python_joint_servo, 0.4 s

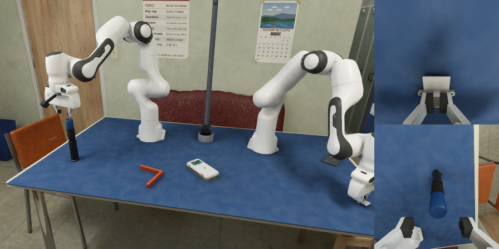R joints 8 -7 -45 133 -7 53 -19, 448 -669 280, -1 -1 -100, -25 -97 1, 60. L joints -52 35 12 121 -18 25 -167, 502 722 29, 0 2 -100, 64 -77 -1, 7. Camera 1489 128 681, -92 -16 -36, -18 98 2
right.servo_j([0.134, -0.125, -0.793, 2.313, -0.118, 0.919, -0.331])
right.gripper.move(0.060)
left.servo_j([-0.908, 0.608, 0.203, 2.109, -0.307, 0.441, -2.919])
left.gripper.move(0.007)

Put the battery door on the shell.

left.servo_j([-0.863, 0.398, 0.228, 2.303, -0.241, 0.450, -2.722])
left.gripper.move(0.005)
